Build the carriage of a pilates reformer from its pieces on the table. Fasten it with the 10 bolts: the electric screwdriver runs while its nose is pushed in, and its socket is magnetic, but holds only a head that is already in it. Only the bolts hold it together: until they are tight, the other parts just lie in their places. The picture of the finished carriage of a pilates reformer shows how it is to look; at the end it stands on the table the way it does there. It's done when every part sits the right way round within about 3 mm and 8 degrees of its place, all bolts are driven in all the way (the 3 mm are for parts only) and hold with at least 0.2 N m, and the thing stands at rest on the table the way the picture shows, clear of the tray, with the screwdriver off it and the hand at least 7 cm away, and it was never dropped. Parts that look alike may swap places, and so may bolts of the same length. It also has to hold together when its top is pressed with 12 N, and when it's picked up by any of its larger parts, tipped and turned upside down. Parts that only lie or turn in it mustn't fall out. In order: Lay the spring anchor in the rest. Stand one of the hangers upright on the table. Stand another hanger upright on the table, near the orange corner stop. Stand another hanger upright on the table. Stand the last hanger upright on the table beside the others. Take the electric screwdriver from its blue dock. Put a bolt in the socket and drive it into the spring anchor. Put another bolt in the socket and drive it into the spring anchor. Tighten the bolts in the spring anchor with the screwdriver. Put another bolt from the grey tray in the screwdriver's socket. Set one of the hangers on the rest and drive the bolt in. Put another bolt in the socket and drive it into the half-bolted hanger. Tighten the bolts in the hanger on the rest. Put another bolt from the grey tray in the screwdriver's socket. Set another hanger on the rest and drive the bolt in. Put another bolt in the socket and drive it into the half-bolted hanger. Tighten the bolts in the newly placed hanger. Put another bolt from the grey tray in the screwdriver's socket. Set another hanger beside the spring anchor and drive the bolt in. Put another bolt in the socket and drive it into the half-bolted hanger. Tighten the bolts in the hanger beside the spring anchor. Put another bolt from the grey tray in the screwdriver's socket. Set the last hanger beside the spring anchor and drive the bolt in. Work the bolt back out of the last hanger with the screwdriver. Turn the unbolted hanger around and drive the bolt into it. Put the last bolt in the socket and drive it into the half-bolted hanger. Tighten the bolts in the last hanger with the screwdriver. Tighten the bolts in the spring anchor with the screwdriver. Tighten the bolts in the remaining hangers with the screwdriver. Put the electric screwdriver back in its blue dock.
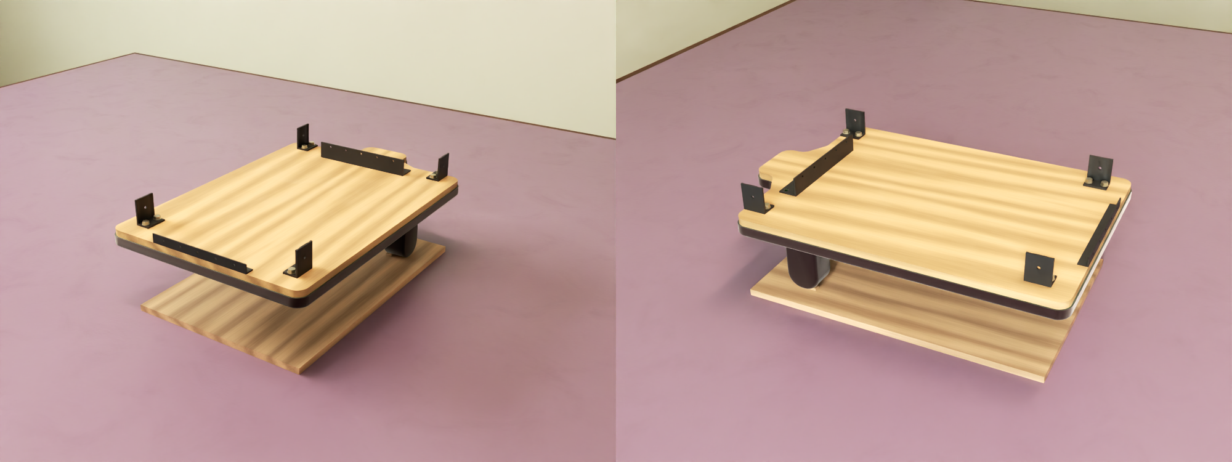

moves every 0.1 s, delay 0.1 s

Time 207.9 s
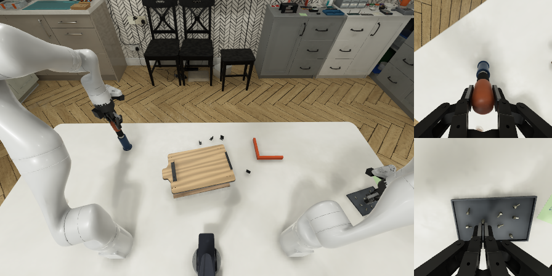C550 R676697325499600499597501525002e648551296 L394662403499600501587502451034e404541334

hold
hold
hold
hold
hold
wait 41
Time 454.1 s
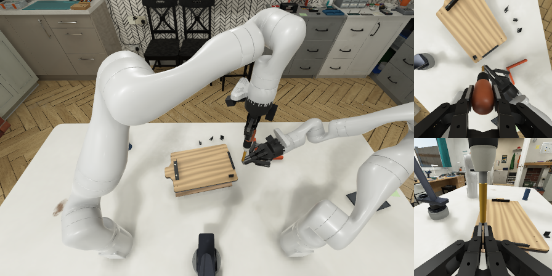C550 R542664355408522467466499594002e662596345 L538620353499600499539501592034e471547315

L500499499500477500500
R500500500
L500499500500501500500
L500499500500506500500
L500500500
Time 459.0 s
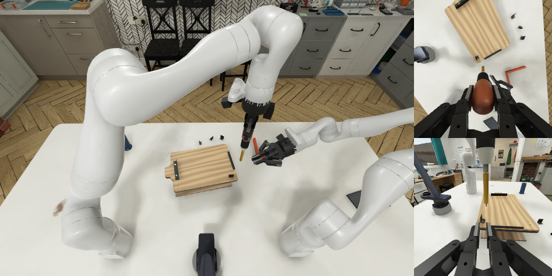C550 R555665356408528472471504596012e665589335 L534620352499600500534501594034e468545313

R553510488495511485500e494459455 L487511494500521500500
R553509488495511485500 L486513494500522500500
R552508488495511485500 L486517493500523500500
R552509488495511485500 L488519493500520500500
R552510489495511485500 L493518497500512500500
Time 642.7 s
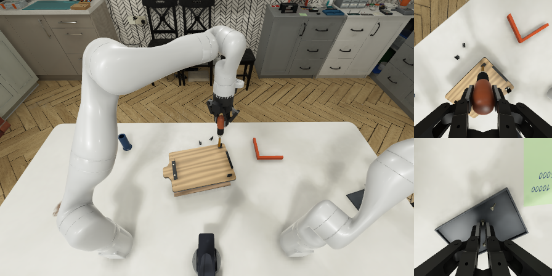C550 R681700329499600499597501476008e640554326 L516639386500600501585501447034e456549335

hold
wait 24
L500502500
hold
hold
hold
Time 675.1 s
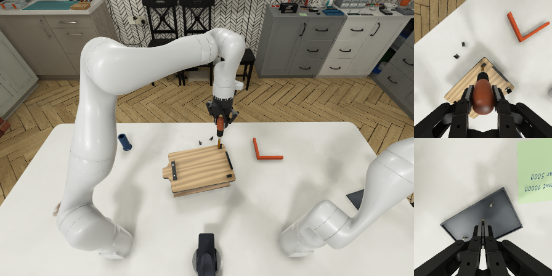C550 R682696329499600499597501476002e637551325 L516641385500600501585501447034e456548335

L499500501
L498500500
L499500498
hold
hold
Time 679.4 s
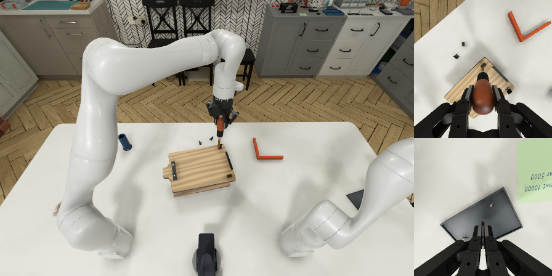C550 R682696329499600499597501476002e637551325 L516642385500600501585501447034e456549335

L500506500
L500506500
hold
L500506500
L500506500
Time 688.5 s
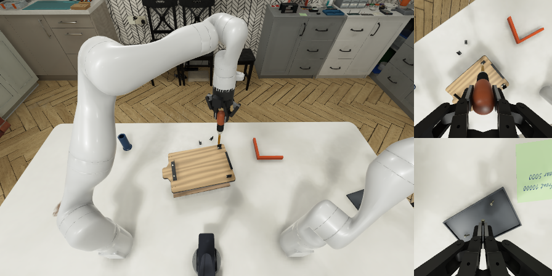C550 R681692330499600500597501476002e635550324 L516630384500600501588500452034e455547333

R455486510509484511500e493487475 L524479465
R449489511511481512500 L526479461
R445492510513480514500 L526480460
R445491510513480514500 L526480460
R445492510513480514500 L524483462
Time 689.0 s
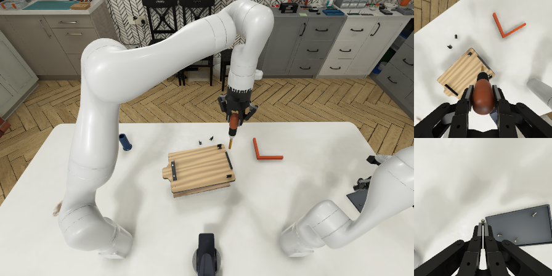C550 R659685334478597513598521507002e632544311 L527619367500600501588501452034e461546325

R444492510513480515500 L522487464
R444491509513481515500 L514499476
R444491509512480515500e514508498 L506510490
R444491509512480515500 L500511500
R444492509513480515500
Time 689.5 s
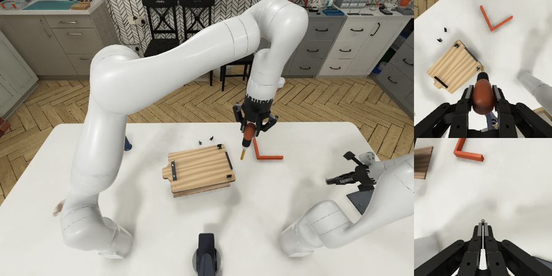C550 R629680340449583521580538547002e637545305 L536616352499600501588501452034e466546319

R444492509513481514500 L500499500
R444491510512480514500
R444490512512480514500
R444490512512480515500
R445491511513480514500
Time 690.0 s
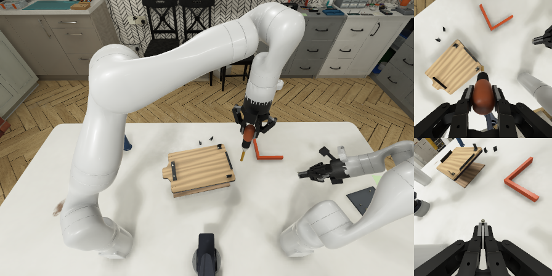C550 R602676345426565514550540577002e647553309 L536617352500600501588500452034e465546320

R446492510513481514500e519529531
R446492509512481514500
R446492509512480514500
R446492508512480514500
R446492506512481514500
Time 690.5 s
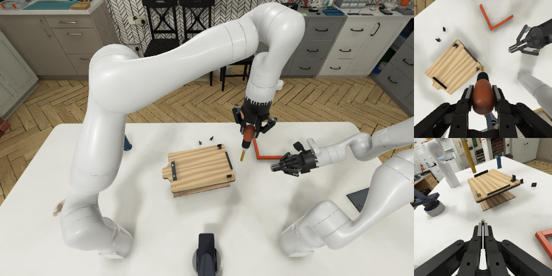C550 R573672351410542496508527596002e655568326 L536617352500600501588501452034e465546320

R447492506512482513500
R450492507511482513500
R463491506508487510500
R479490504505493506500e488507518
R492493502503497502500
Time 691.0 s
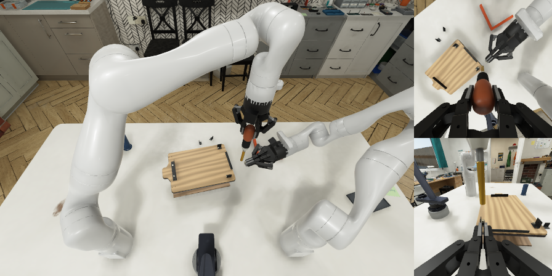C551 R544667354408522469468502595002e653586350 L536617352500600501588501452034e465546320

R498497501 L500499500
hold
hold
hold
hold
hold
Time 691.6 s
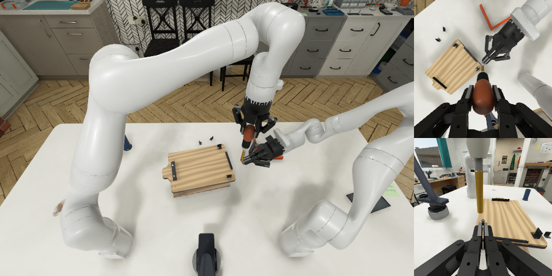C550 R542665355408521467466499594002e650585351 L536617352500600501588501452034e465546320

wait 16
L502501502
L504503504
L505505505
L504505503500499500500
L502503502500492500500
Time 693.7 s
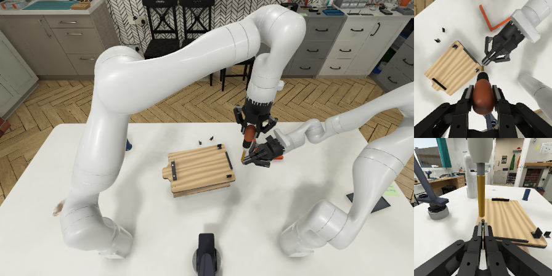C550 R542665355408521467466499594002e651585351 L537619353500600501588501452034e467547321

R500499500 L500502501500483500500
L500501500500478500500
L500500500501477500500
L501500500501477500500
L500500501500476500500
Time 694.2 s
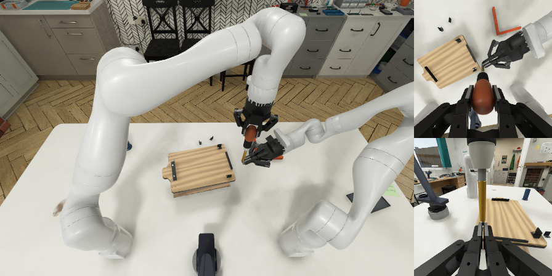C550 R542665355408522467466499594002e650585351 L538620354500600501598501480034e468547319

R500500500 L500500501500476500500
L500499501500477500500
L500499500501477500500
L499499500500477500500
L499499500500477500500
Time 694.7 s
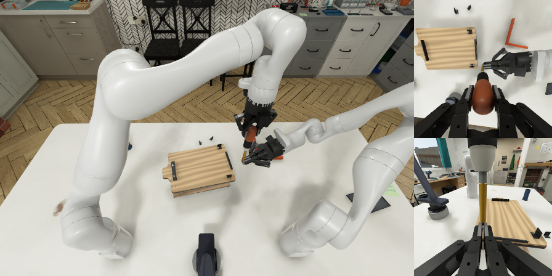C550 R542665355408521467466499594002e650584351 L538620354499600500598501520034e469547318

L500499500500477500500
L500499500500477500500
L500500500500477500500
L500500500500477500500e501500500
L500500500500477500500
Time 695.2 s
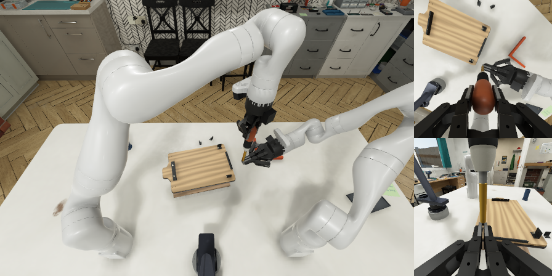C550 R542665355408521467466499594002e651585351 L538620353499600500578501563034e470547316

L499500500500477500500
L499500500500478500500
hold
L500500500500502501500
L500500500500507500500
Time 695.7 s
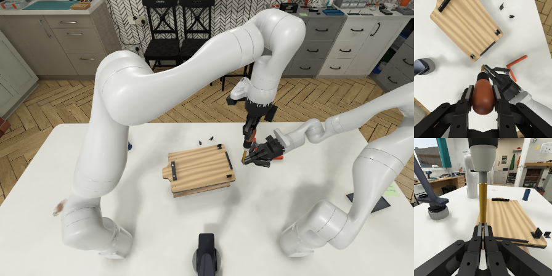C550 R542665355408521467466499594002e650585351 L538620353499600500550500587034e471547315

hold
hold
hold
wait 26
R500500500500500500506
hold
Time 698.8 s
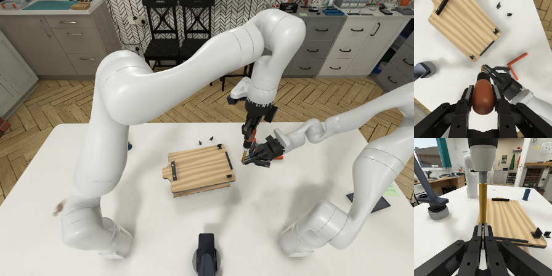C550 R542665355408522467466499594002e650584351 L538620353499600500555500583034e470547315

hold
hold
R504500502 L500495501
R512499505 L499489502
R523500506498503498500 L494490510
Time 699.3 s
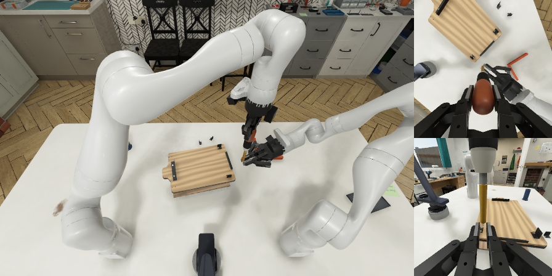C550 R542665355408522467466499594012e651584351 L538621353499600500555501583034e470547315

R534502503495507496500 L487499522
R542506500492513493500 L479508533
R547508496489517490500 L476512537
R549510493488519488500 L475513539
R551510492487520487500 L475513539
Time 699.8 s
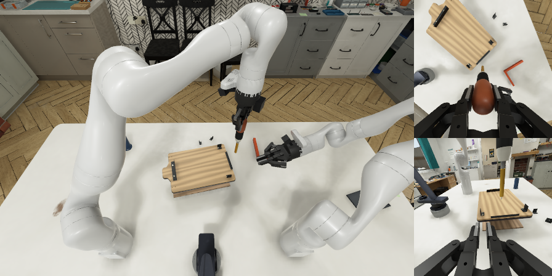C550 R561667356406528480483513598012e657577337 L530621366499600500555501583034e467547320

R550509492487520487500 L477515537
R550509494487519487500 L480516532
R551509495487519487500e485472472 L486518523
R552509494487519488500 L494517511
R552508493488520488500 L500511502
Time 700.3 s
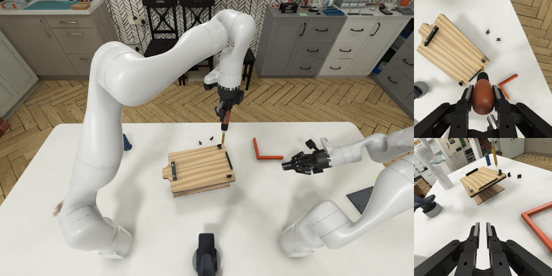C550 R588672352412548505524535590012e654561316 L519630383499600500555501583034e464549329

R553509493488520487500
R553509493487519487500 L500499500
R553509493487519487500
R553510493487519487500
R553510492487520487500
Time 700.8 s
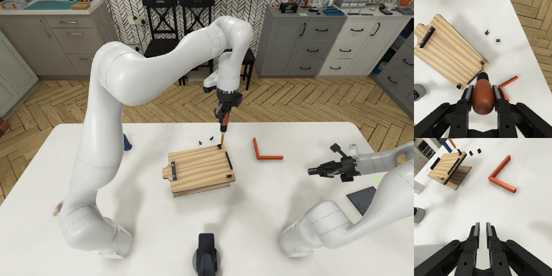C550 R614676348428567520559543568012e646551307 L519633384499600500555500583034e464549329

R553509492487520487500
R553508492487519487500
R553508492487519487500
R552509492487520487500
R552510492487520487500
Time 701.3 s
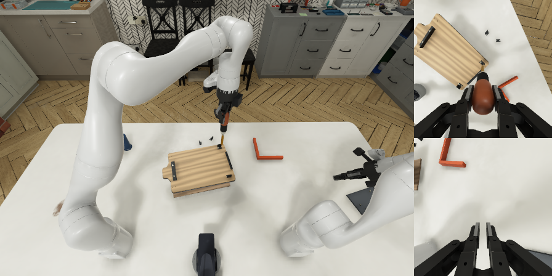C550 R645681343457587523589537526012e638546307 L519633384499600500555500583034e464549329

R552510492487519487500
R553510492487519486500e492503526
R552510492487519486500
R551511493487519487500
R547514493488518488500
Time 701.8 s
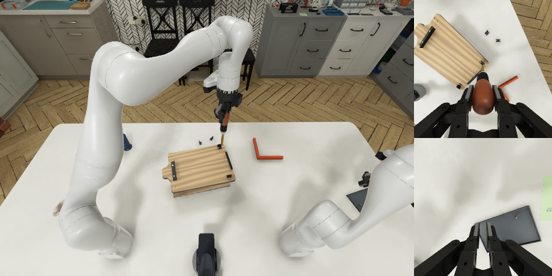C550 R670685339483598513598519488012e635547317 L519633384499600500555500583034e464549329

R533517495491513491500
R515519497495506495500
R503515499
R499509500
hold
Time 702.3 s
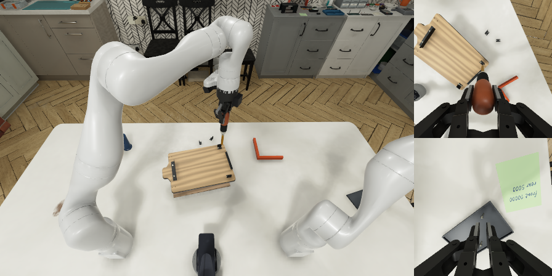C550 R687693336499600500593501464012e638554328 L519633384499600500555500583034e464549329

hold
R499500500
hold
hold
hold
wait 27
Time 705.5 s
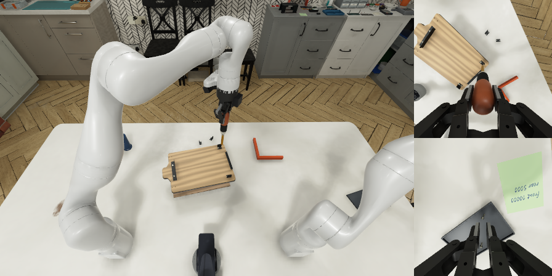C550 R687694336499600500594501465012e638554328 L519633384499600500555500583034e464549329

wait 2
R500502500 L500501500
R500508500 L500506501
R499512499 L500510501
R500510499 L500510501
R501506500 L500507501
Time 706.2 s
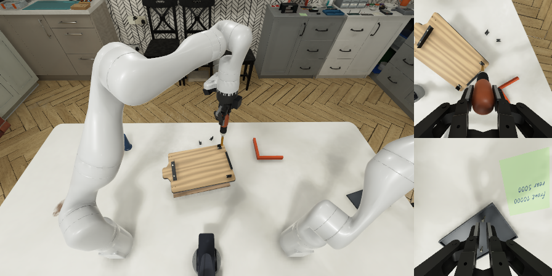C550 R687697336499600500594501465012e639555329 L519636384499600500555501583034e464549329

R500505501 L500506501
R499504500 L499505501
R500503500 L500503501
R500503500 L500501501
hold
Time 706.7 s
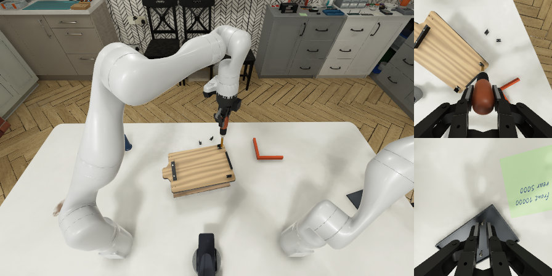C550 R687699336499600500594501465012e641557330 L519639385499600500555500583034e464550330

L500500501
L499500501
hold
L498500499
hold
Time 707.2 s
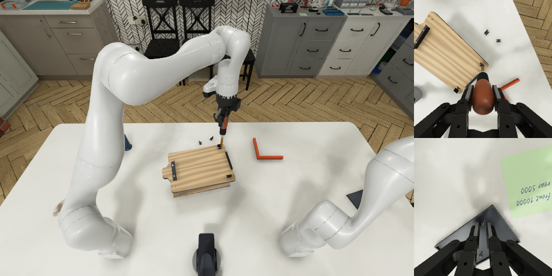C550 R687700336499600500594501465012e641557330 L518639385499600500555500583034e464550330

hold
L501499501
hold
L501500500
hold
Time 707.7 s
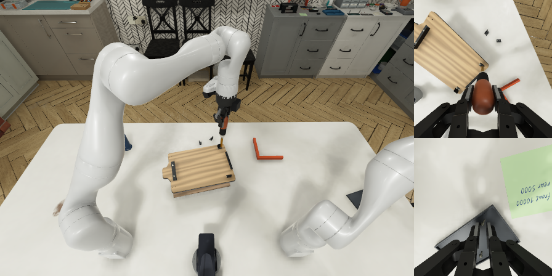C550 R687700336499600500594501465012e641557330 L518640385499600500555500583034e464550330

L500500499
hold
hold
hold
hold
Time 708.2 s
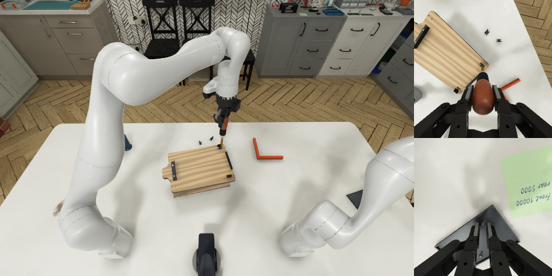C550 R687700336499600500594501465012e641557330 L518640385499600500555500583034e464550330

hold
hold
hold
hold
hold
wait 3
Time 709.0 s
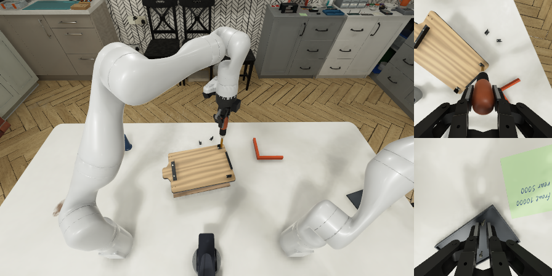C550 R687700336499600500594501465012e641557330 L518640385499600500555500583034e464550330

hold
hold
hold
hold
hold
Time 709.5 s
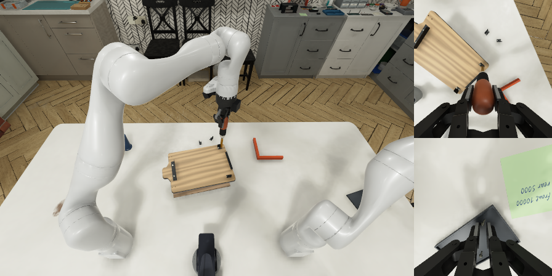C550 R687700336499600500594501465012e641557330 L518640385499600500555500583034e464550330

hold
hold
hold
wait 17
R500500500500500500488
hold
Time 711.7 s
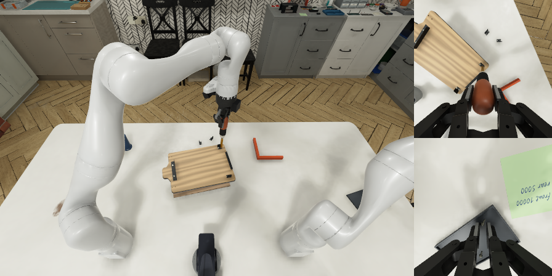C550 R687700336499600500594501465012e641557330 L518640385499600500555500583034e464550330

hold
L500500500
hold
L500500499
hold
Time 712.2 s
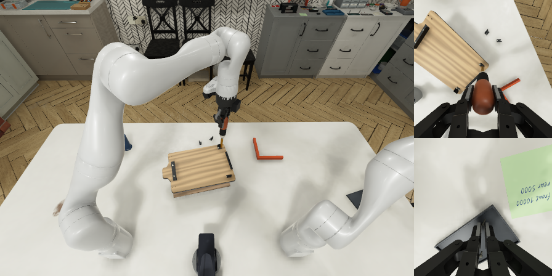C550 R687700336499600500594501465006e641557330 L518640385499600500555500583034e464550330

L501499500
L501499501
L500500502
L499500501
L499500500
